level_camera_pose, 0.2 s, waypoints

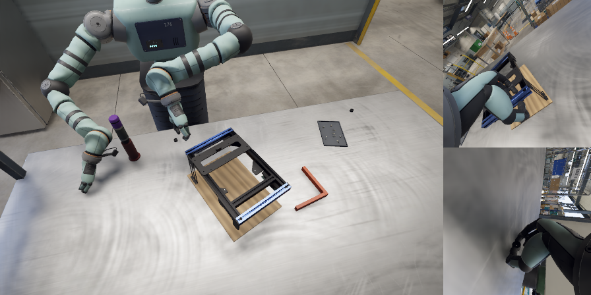R -554 742 433, -64 75 -14, 20 0 -98, 6, tips 15 25 90, 16 50 91, 5 37 56. L -155 568 521, -1 100 -8, -63 5 77, 12, tips 15 -22 91, 14 -57 92, 6 -37 62. Base. Camera 744, -3 77 64, 100 4 0
R362686358436575486520500402006t500500500i500500500m500500500 L461642380499600492437505577012t500500500i500500500m500500500 B500500500

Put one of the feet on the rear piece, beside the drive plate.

R361686358436576487520500402010t500497500i500503500 L461642380499600493437505577012m500500499
